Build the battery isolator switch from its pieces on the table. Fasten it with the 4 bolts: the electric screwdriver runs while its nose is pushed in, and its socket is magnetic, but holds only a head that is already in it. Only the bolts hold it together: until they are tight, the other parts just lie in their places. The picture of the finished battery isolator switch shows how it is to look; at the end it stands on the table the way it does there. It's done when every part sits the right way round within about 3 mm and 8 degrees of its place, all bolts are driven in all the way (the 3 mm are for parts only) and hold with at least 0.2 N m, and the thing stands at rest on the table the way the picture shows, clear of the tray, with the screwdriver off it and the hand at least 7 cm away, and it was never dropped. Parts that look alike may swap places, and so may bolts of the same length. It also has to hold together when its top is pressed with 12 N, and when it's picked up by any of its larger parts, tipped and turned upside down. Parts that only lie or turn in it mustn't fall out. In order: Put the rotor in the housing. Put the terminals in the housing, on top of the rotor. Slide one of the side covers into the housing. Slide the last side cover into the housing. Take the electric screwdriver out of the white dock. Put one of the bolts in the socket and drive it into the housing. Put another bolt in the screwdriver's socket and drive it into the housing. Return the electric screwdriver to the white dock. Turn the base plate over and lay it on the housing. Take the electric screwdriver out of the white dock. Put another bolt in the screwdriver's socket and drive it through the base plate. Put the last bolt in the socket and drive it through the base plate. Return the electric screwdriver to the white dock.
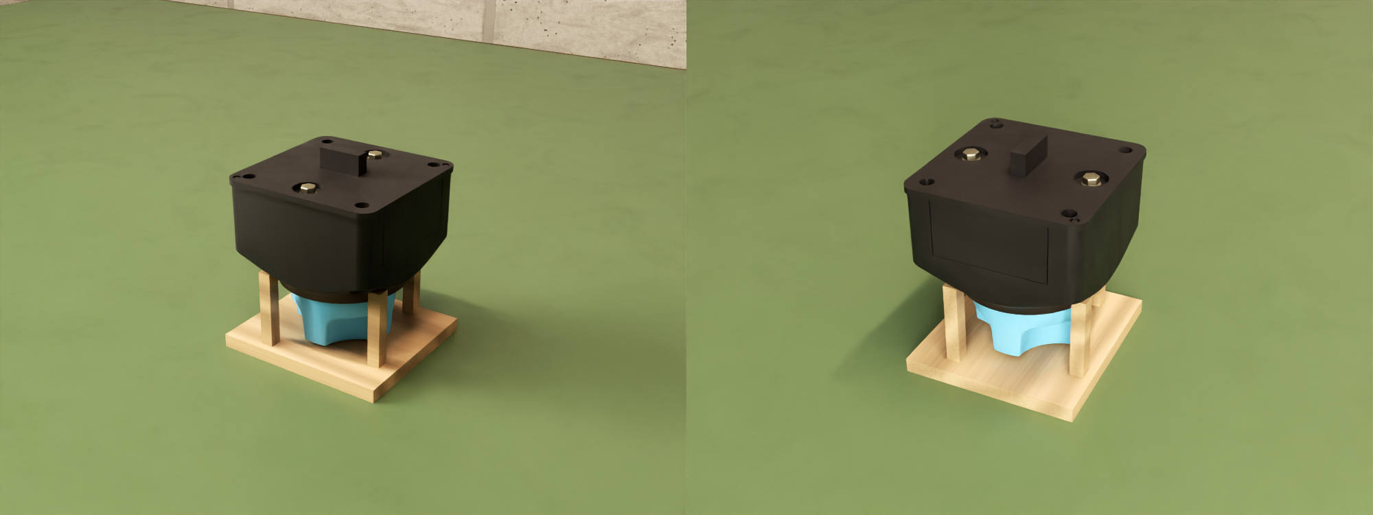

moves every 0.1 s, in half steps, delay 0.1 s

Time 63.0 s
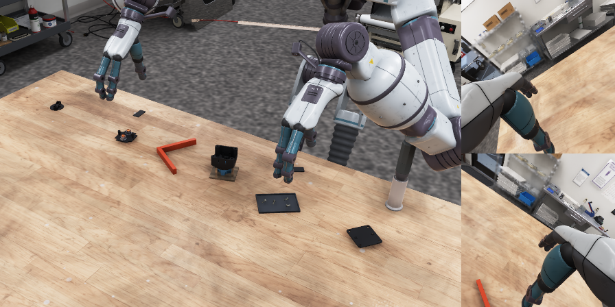C534 R432665579500600500447500415119t521487652i530630654m506630655e424643710 L539658484500600500553500585119t521514652i530370654m506370654e640675526

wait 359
B499499500
B497499500
B496498500
B496498500
B496498500
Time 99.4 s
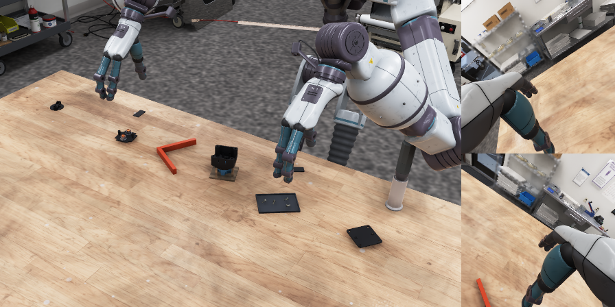C534 R432665579500600500447500415119t521487652i530630654m506630655e424643711 L539658485500600500553500585119t521514652i530370654m506370654e640675527

B495498500
B494497500
B494496500
B493496500
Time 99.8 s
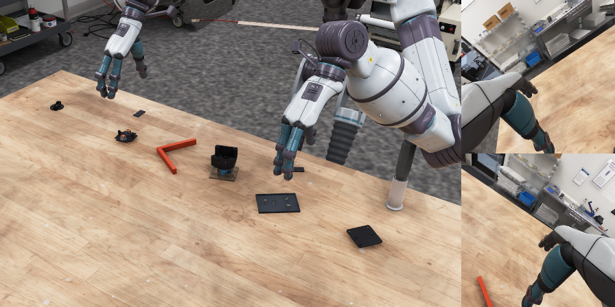C534 R432665582500600500447500415119t521487652i530630654m506630655e424643713 L539658487500600500553500585119t521514652i530370654m506370654e640675529

B492496500
B492496500
B492496500
B491495500
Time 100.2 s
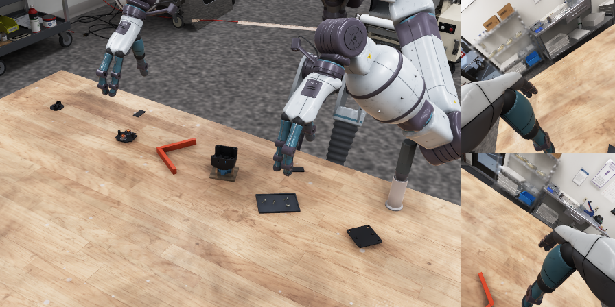C534 R432665585500600500447500415119t521487652i530630654m506630655e424643716 L539658491500600500553500585119t521514652i530370654m506370654e640675533

B490495500
B490495500
B490495500
B490495500
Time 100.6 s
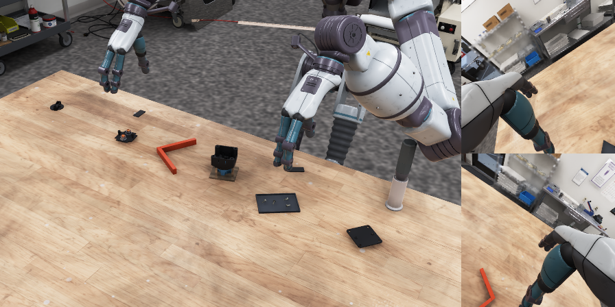C534 R433665590500600500447500415119t521487652i530630654m506630655e425643721 L540658496500600500553500585119t521514652i530370654m506370654e640675537

B490495500
B490495500
B490494500
B490494500
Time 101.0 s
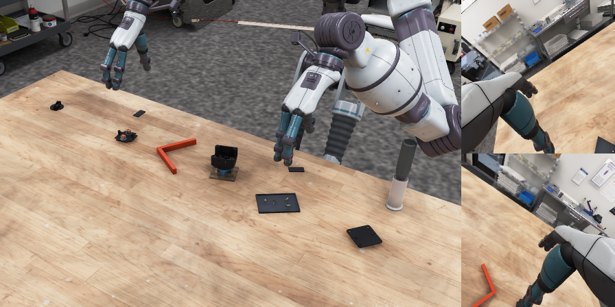C534 R433665594500600500447500415119t521487652i530630654m506630655e425643725 L540658500500600500553500585119t521514652i530370654m506370654e641675542

B490495500
B490495500
B491495500
B491495500
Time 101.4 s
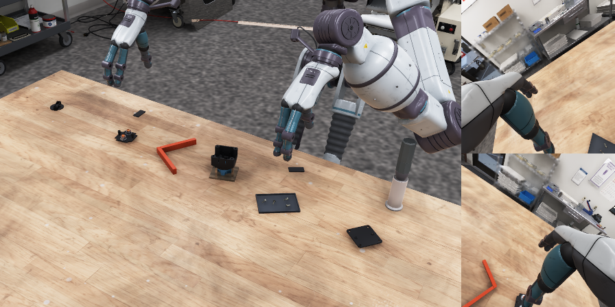C534 R433665599500600500447500415119t521487652i530630654m506630655e425643730 L540658505500600500553500585119t521514652i530370654m506370654e641675547

B491496500
B491496500
B492496500
B493496500
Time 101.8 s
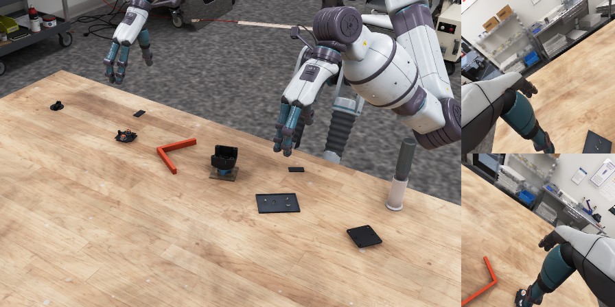C534 R434665603500600500447500415119t521487652i530630654m506630655e426643734 L541658508500600500553500585119t521514652i530370654m506370654e641675551

B493496500
B494496500
B494497500
B495498500
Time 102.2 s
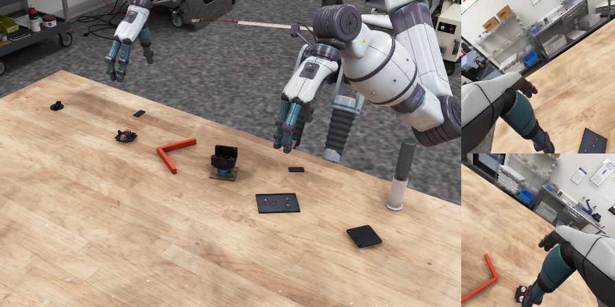C534 R434665606500600500447500415119t521487652i530630654m506630655e426643738 L541658512500600500553500585119t521514652i530370654m506370654e642675554

B495498500
B496498500
hold
B498499500
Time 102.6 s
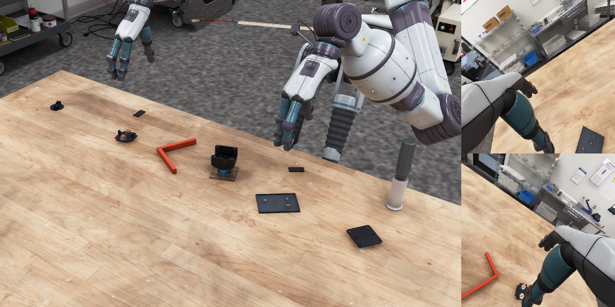C534 R434665609500600500447500415119t521487652i530630654m506630655e426643740 L541658514500600500553500585119t521514652i530370654m506370654e642675556

hold
B499499500
B492496500
B479489500
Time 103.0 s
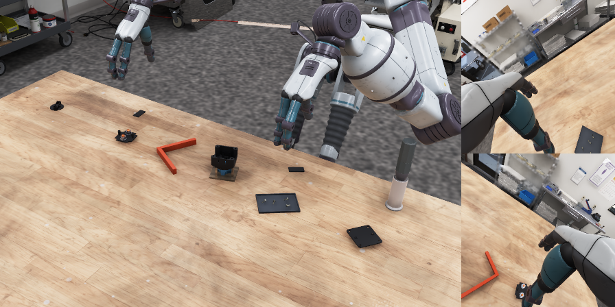C534 R434665609500600500447500415119t521487652i530630654m506630655e426643740 L541658515500600500553500585119t521514652i530370654m506370654e642675557

B465482500
B457477500
B457477500
B466482500
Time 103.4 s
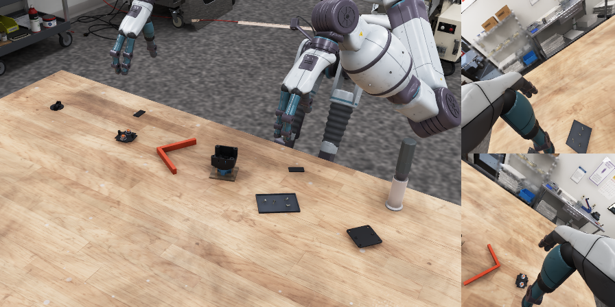C534 R435665622500600500447500415119t521487652i530630654m506630655e427643753 L542658528500600501553500585119t521514652i530370654m506370654e643675570

B481490500
hold
hold
hold
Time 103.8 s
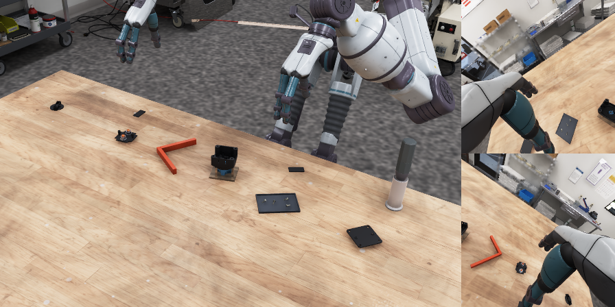C534 R436664635500600499447499415119t521486652i530630654m506630655e428643765 L543657541500600499553501585119t521514652i530370654m506370654e644675582

hold
hold
hold
hold
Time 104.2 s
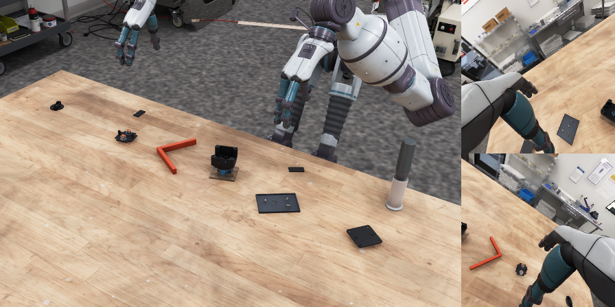C534 R436665633500600500447500415119t521486652i530630654m506630655e428643764 L543657539500600500553500585119t521514652i530370654m506370654e644675581

hold
hold
hold
hold
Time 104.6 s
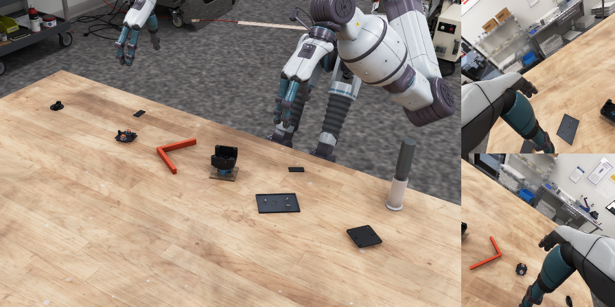C534 R436665633500600500447500415119t521486652i530630654m506630655e428643764 L543658539500600500553500585119t521514652i530370654m506370654e644675581

hold
hold
hold
hold
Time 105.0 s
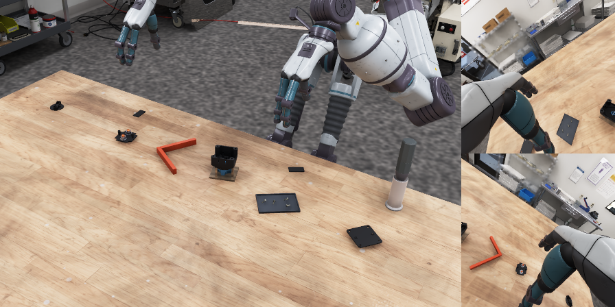C534 R436665633500600500447500415119t521486652i530630654m506630655e428643764 L543658539500600500553500585119t521514652i530370654m506370654e644675581

hold
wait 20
R502500498500500498500
R508502496498502494500
R512502494496502488500e500500502
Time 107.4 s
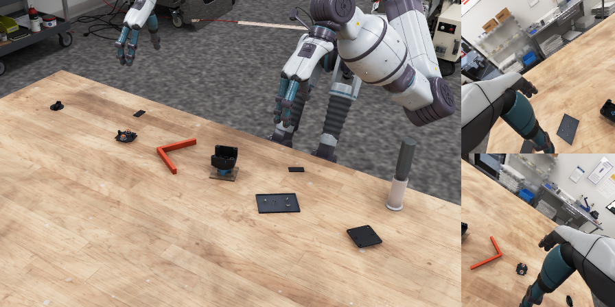C534 R436665633501600500447500415119t521486652i530630654m506630655e428643764 L543658539500600500553500585119t521514652i530370654m506370654e644675581

R518502490494504484500
R522500488492504480500e500496504
R528498485491506476500e500494504
R532496483489508470500e500494504
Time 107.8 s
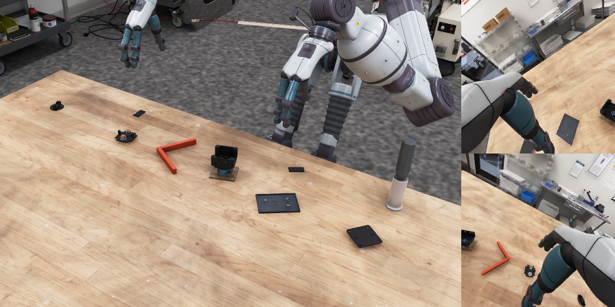C534 R440665631511599496445503416119t521486652i530630654m506630655e428644764 L543658539500600500553500585119t521514652i530370654m506370654e644675581

R536494479489510466500e502500504
R538492477487510460500e502502504
R539484475487512456500e502500506
R544484477487516450500e502502506
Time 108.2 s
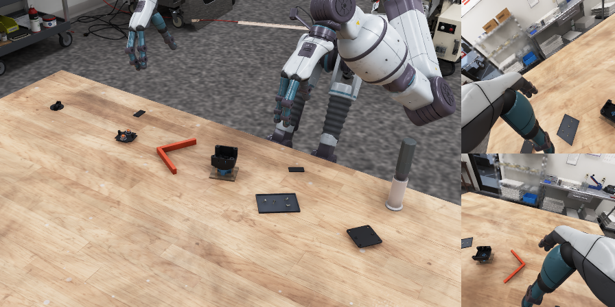C534 R449663626537592486441511420119t521486652i530630654m506630655e428643765 L543658539500600500553500585119t521514652i530370654m506370654e644675581

R543470473487518446500e502498508
R541466473489520440500e502500508
R537456471489522436500e502498508
R531452471491524430500e502500508
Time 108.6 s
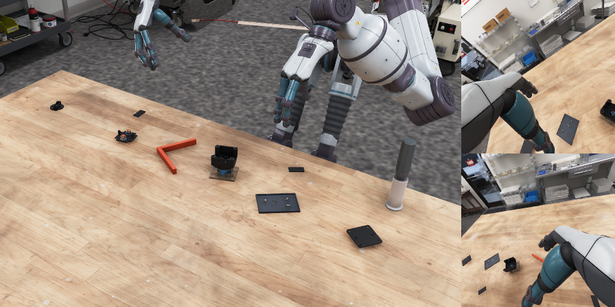C534 R460656620566570472439529427119t521486652i530630654m506630655e428643765 L543657539500600500553500585119t521514652i530370654m506370654e644675581

R523442469490526426500e502500508
R513434470492528422500e502500510
R503428470494528416500e502500510
R487424470496530412500e502500508
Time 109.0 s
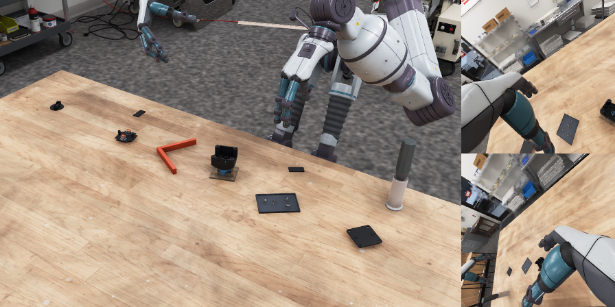C534 R465642613585526455448556435119t521486652i530630654m506630655e429643767 L543658539500600500553500585119t521514652i530370654m506370654e644675581

R471422473498532408500e502502508
R457422473500532406500e504502508
R443426473502530402500e504502506
R435432473502528398500e504504502
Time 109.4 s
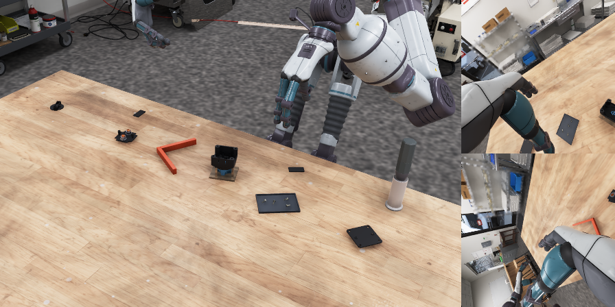C534 R458623606572472437481580443119t521486652i530630654m506630654e429643768 L543657539500600500553500585119t521514652i530370654m506370654e644675581

R437454471502526394500e504514498
R449472467502524392500e504520492
R461496463504524392500
R473522461508522392500e506532478
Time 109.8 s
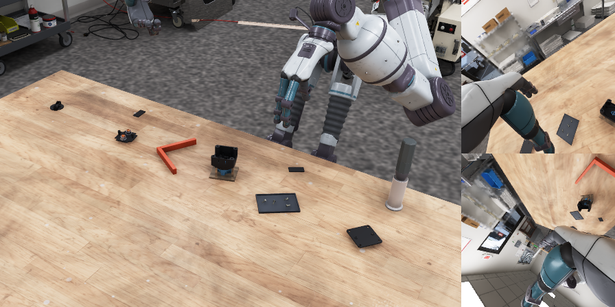C534 R444612599523436427533576444119t521486652i530630654m506630654e429645767 L543658539500600500553500585119t521514652i530370654m506370654e644675581

R483548458510520394500
R489568460514520396500
R495580462518520398500e503526466
R507582464520518400500
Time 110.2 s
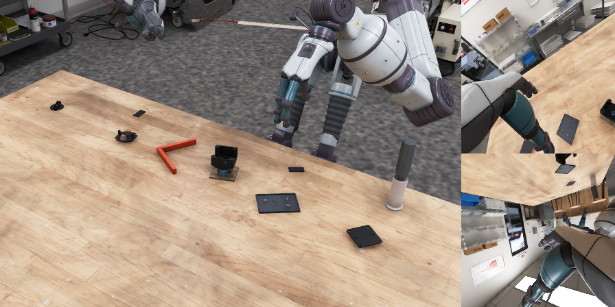C534 R437623591465447423570540441119t521486652i530630654m506630654e431652762 L543658539500600500553500585119t521514652i530370654m506370654e643675581

R517576466522516406500
R521560472522514412500
R518538478522514420500e493504456
R514526484520514426500
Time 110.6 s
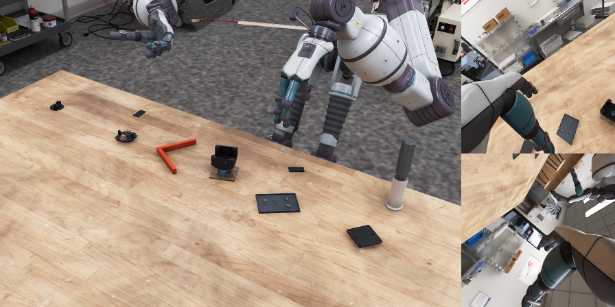C534 R439639584435494424576499435119t521486652i530630654m506630654e431657753 L543658539500600500553500585119t521514652i530370654m506370654e644675581

R514518490520512430500
R516514494521510434500
R522510498521508438500
R530512501523508441500
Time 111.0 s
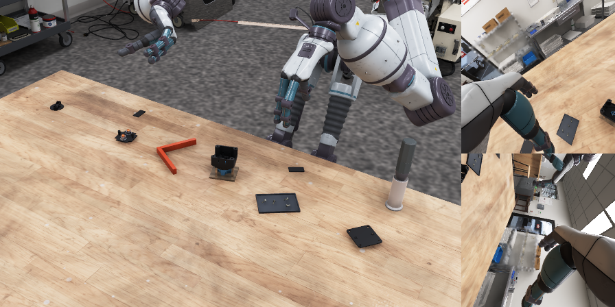C534 R442645582436537432563474427119t521486652i530630654m506630654e430657745 L543658539500600500553500585119t521514652i530370654m506370654e644675581

R536510507525508445500
R536510511525508447500
R530512519527510447500
R513516530531516449500
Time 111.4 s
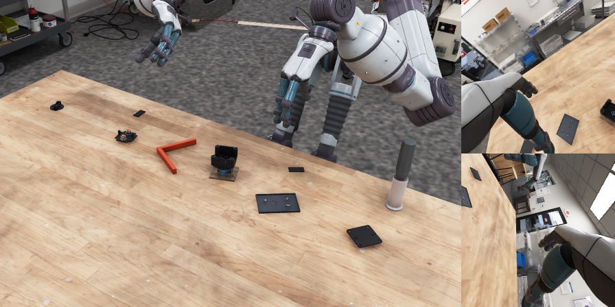C534 R450649585454569445546466418119t521486652i530630654m506630654e428655738 L543658539500600500553500585119t521514652i530370654m506370654e644675581

R493518540531522451500e494490492
R475518547529526457500
R465520549529530461500e498494508
R459514549527532467500
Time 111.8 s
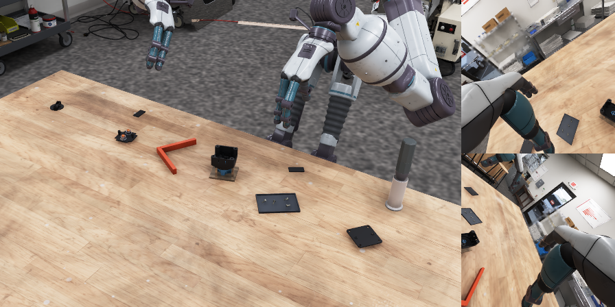C534 R449653594473591468522473406119t521486652i530630654m506630654e427653737 L543658539500600500553500585119t521514652i530370654m506370654e644675581

R463516547523530471500e500496510
R467514545521528476500
R469510541520526480500e498498508
R473504537516524482500
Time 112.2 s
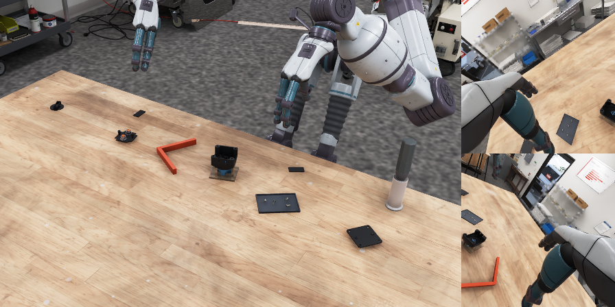C534 R442657605488598487497487401119t521486652i530630654m506630654e426652740 L543658539500600500553500585119t521514652i530370654m506370654e644675581

R479504532514520486500e500500506
R483502526512516488500
R488504520510512490500
R492502514508508494500
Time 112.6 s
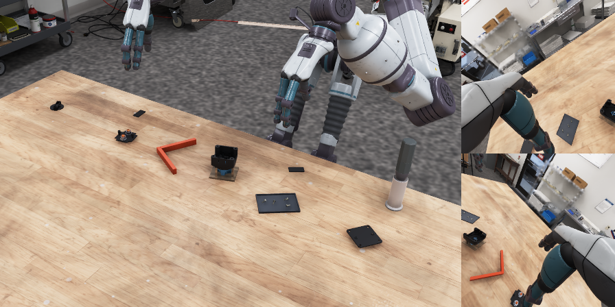C534 R438658612498600497483497402119t521486652i530630654m506630654e426651742 L543658539500600500553500585119t521514652i530370654m506370654e644675581

R496502508504504498500
R498500504502502500500
hold
hold
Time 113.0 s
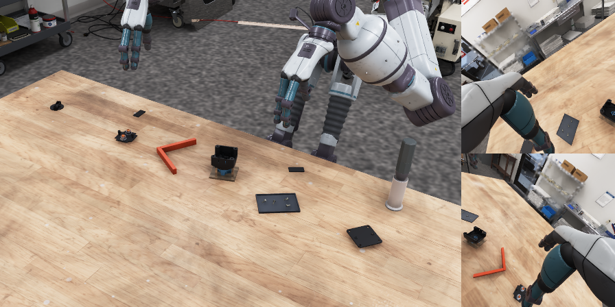C534 R437658613500600500480500402119t521486652i530630654m506630654e426650742 L543658539500600500553500585119t521514652i530370654m506370654e644675581

hold
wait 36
Ri498500500m500484500
Ri495500500m500453488
Ri493500499m502432461
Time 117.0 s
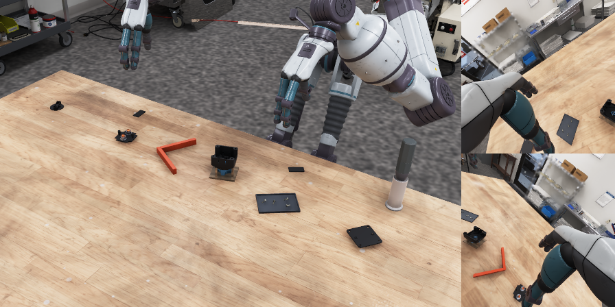C534 R437658613500600500480500402119t521486652i529630654m506621655e426650742 L543658539500600500553500585119t521514652i530370654m506370654e644675581

Ri494500499m503443442
Rm503471452
hold
hold
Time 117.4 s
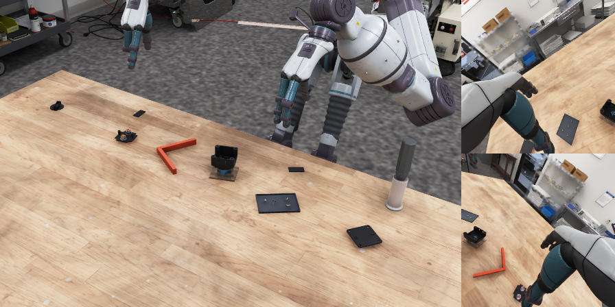C534 R437658613500600500480500402086t522486652i522629653m509555597e426650742 L543658539500600500553500585119t521514652i530370654m506370654e644675581

Rm500500498
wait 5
R500502500500502500500t500502500i500491502
R494508504500506500500t500505501i500488502
R488518512502514500500t500508501i500486501
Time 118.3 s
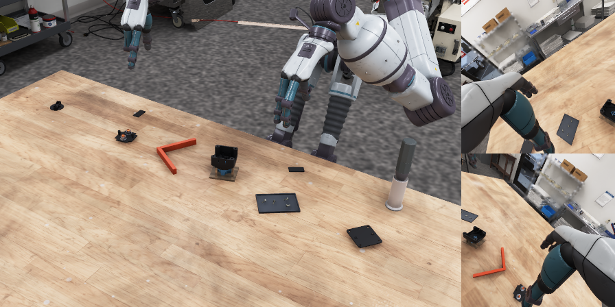C534 R437658613500600500479500402082t522488652i522625654m508554593e426650742 L543658539500600500553500585119t521514652i530370654m506370654e644675581

R478530522504524502500t500509501i500488500
R471542529504536504500t499510500i499489500
R461558537506548506500t499511500i499489498
R455570543506556506500t500511500i500489493
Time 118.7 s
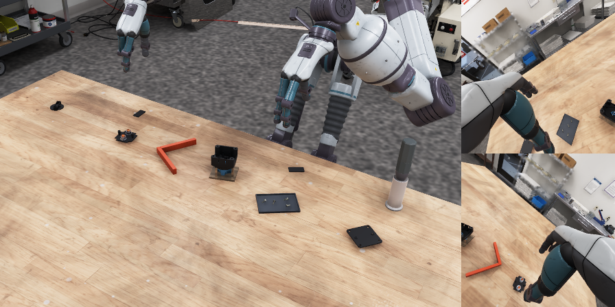C534 R432665618499600502459502409062t521499653i521609654m508554593e427651747 L543658539500600500553500585119t521514652i530370654m506370654e644675581

R449576549508560508500t500511500i502490487
R445574551508560508500t501510497i503491484
R441564551506552508500t501511490i503491488
R437554551506544506500t502511483i502491494
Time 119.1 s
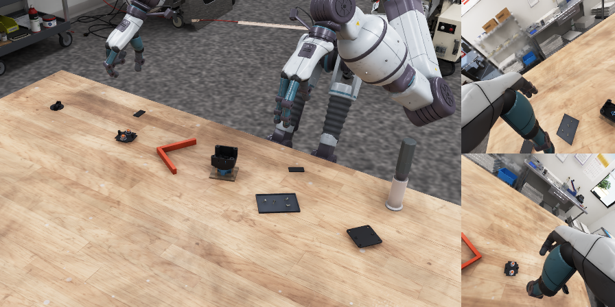C534 R421680628497600508426504433041t522513652i524594639m508554593e429654753 L543658539500600500553500585119t521514652i530370654m506370654e644675581

R429544558506538506500t502509483i501490498
R423538560506532506500t501508489i501490500
R415534562504530506500t500509496i501490500
R415532562504528504500t500510499i501495500
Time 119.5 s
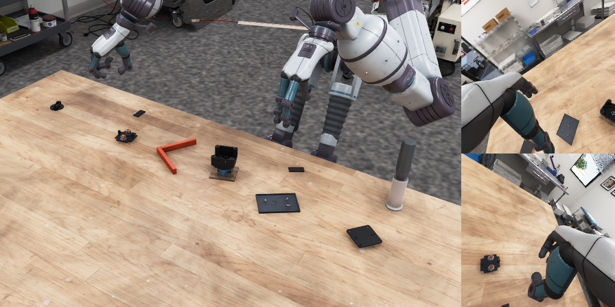C534 R409688639497599512412503452025t524524634i526583635m508554593e430653759 L543658539500600500553500585119t521514652i530370654m506370654e644675581

R419532558504526504500i500496500
R421532556504526504500t500506500i500498500
R421534556504526504500t500507500e500486520
R417534556504526504500t500499499i500497499
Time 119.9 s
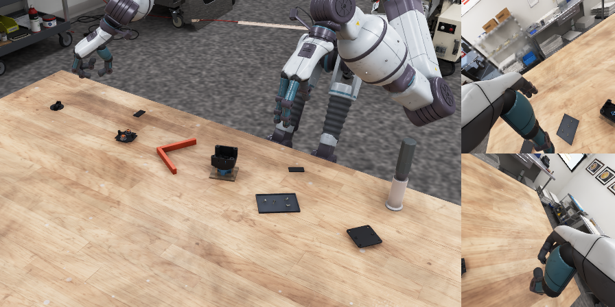C534 R392695651498599515405502470011t524534634i526577636m508554593e431650766 L543658539500600500553500585119t521514652i530370654m506370654e644675581

R417534554504526504500t501504497i502492496m500500497
R419536552502526504500t502510494i503486493m500499496
R419534556502526504500t502516493i503485492m500499496
R419534560504526504500t501512496i501492496m500500496e500498502
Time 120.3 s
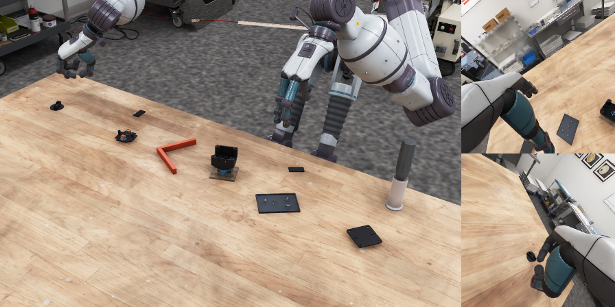C534 R375702663499598517401501489002t525540631i528569632m509554590e431649768 L543658539500600500553500585119t521514652i530370654m506370654e644675581

R425536556504524504500t498495505i497512506m500501504
R435540545504520504500t499494504m500500503
R457540531502514504500t499494504i498511505m500500503
R474534519500510504500m500500502
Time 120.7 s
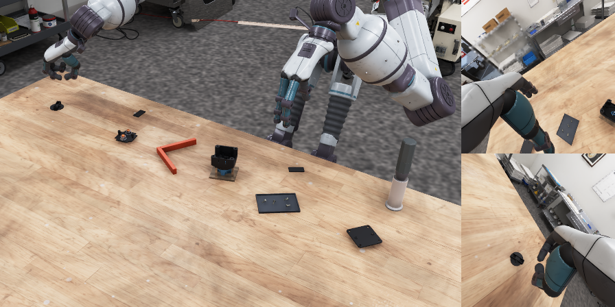C534 R358711675501598520400500507002t524542632i527574635m509554592e432650768 L543658539500600500553500585119t521514652i530370654m506370654e644675581

R490526508
R498518502
R502510500
hold
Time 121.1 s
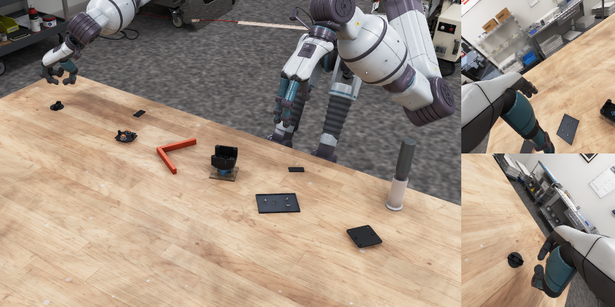C534 R356715677500598520401498510004t524541633i527576635m509554593e432652767 L543658539500600500553500585119t521514652i530370654m506370654e644675581

hold
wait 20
R500502498
R498510494
R494520488
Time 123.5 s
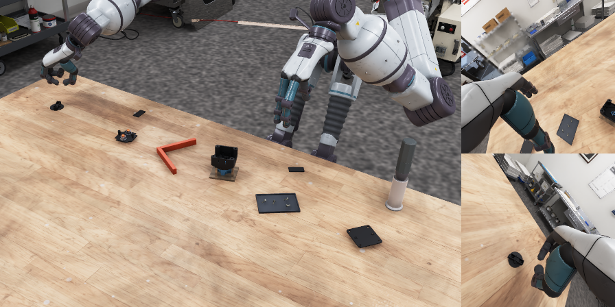C534 R356716676500598520401498510004t524541633i527576635m509554593e433652767 L543658539500600500553500585119t521514652i530370654m506370654e644675581

R490530480502500500500
R487536472
R487540468
R487540470500502500500
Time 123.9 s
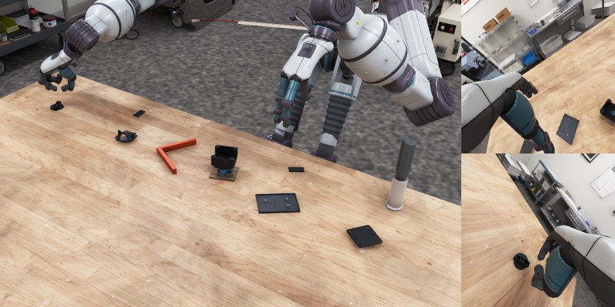C534 R354721673501598521401499510004t524541633i527576635m509554593e433657762 L543658539500600500553500585119t521514652i530370654m506370654e644675581

R489536476
R494530482e501512476
R498522492
R498516498
